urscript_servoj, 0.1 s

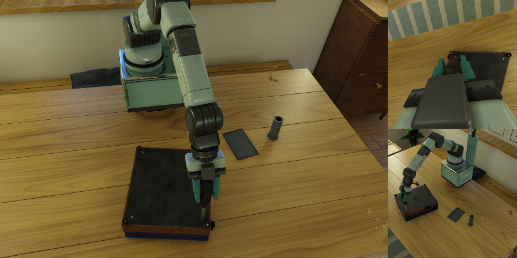R joints -13 46 -4 78 -1 34 13, 651 76 251, 38 1 -93, -3 -100 -2, 38. Camera 1063 -76 973, -66 17 -73, 20 98 5
servoj([-0.2268, 0.7988, -0.0753, 1.3675, -0.0123, 0.5969, 0.2226])
rq_move(152)

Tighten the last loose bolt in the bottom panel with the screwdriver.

servoj([-0.2273, 0.8047, -0.0761, 1.3674, -0.0128, 0.5946, 0.2236])
rq_move(255)
